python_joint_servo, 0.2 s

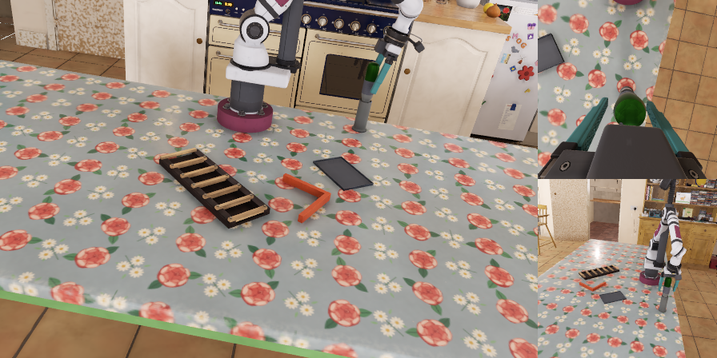R joints -102 33 93 -22 81 161, -81 368 152, 3 -23 -97, -99 -14 0, 70. Camera 1395 191 644, -86 -6 -51, -13 98 12
arm.servo_j([-1.775, 0.569, 1.622, -0.378, 1.405, 2.803])
arm.gripper.move(0.070)

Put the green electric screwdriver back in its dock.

arm.servo_j([-1.773, 0.586, 1.488, -0.435, 1.554, 2.746])
arm.gripper.move(0.074)
